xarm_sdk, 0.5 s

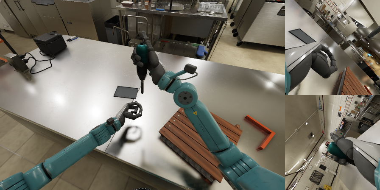R 484 51 409, -9 91 39, 100 10 0, 0, tips 66 96 78, 20 29 79, 5 25 65. L 493 -4 102, 13 -99 -7, -98 -14 11, 0, tips 18 -41 106, 21 -53 107, 6 -45 63. Base. Head 0 48. Camera 151 0 591, 67 0 -74, 0 -100 0
right.set_servo_cartesian([484.5, 50.8, 408.6, 0.3, -66.8, -84.6])
right.set_gripper_position(0)
right.move_thumb(66.4, 96.1, 77.9)
right.move_index(20.3, 29.4, 79.0)
right.move_middle(5.0, 25.4, 65.0)
left.set_servo_cartesian([492.9, -4.5, 102.4, 123.3, -82.4, -25.3])
left.set_gripper_position(0)
left.move_thumb(18.3, -41.0, 105.8)
left.move_index(21.0, -52.7, 107.2)
left.move_middle(6.4, -44.8, 63.1)
base.move(0.0, 0.0, 0.0)
head.move(-0.1, 48.1)

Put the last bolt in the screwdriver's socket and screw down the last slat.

right.set_servo_cartesian([484.4, 50.7, 409.1, 0.4, -67.1, -84.8])
right.move_thumb(64.6, 96.0, 79.5)
right.move_index(20.9, 29.0, 68.7)
right.move_middle(5.5, 29.1, 60.1)
left.set_servo_cartesian([489.3, -8.1, 117.1, 1.5, -80.4, 89.2])
left.move_thumb(20.3, -48.0, 101.8)
left.move_index(20.8, -46.2, 103.2)
left.move_middle(6.4, -45.0, 63.9)
base.move(0.0, -0.1, 0.0)
